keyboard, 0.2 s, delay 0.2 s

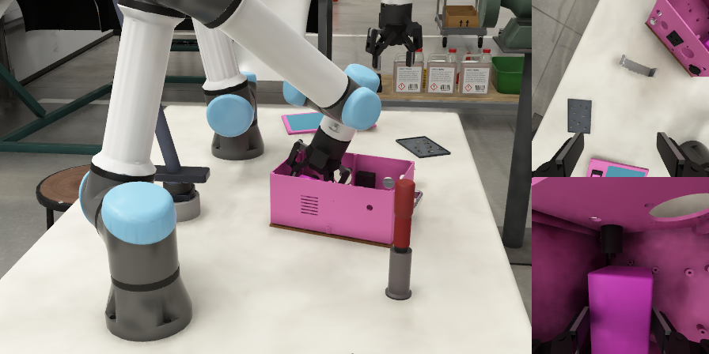R 84 615 1438, -37 91 16, 84 41 -37, 70. L 310 408 1724, 0 100 0, -93 0 -36, 85. Camera 690, -1 38 93, 100 2 0

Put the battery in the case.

R> r1 s1 x13
